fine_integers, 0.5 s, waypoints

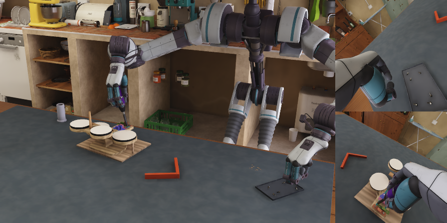R 646 -421 953, -13 13 -98, 99 5 -12, 24, tips 22 37 153, 33 80 154, 9 83 153. L 781 362 830, 0 0 -100, -91 42 0, 0, tips 24 -44 134, 27 -72 136, 9 -54 93. Base. Camera 2017 472 1547, -84 -41 -37, -44 90 0
64591,-42111,95315,-20533,-21320,-12,2446,2217,3678,15263,3286,8010,15397,908,8318,15298,78104,36178,83006,16844,-26505,36,0,2450,-4421,13376,2690,-7221,13565,854,-5429,9251,0,0,0

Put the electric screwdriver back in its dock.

64428,-42003,95326,-17834,-23844,-467,980,2257,6275,14366,3132,7167,15185,838,6617,14608,78076,36210,83020,16846,-26507,27,0,2442,-4432,13375,2683,-7224,13570,853,-5440,9264,-17,2,3
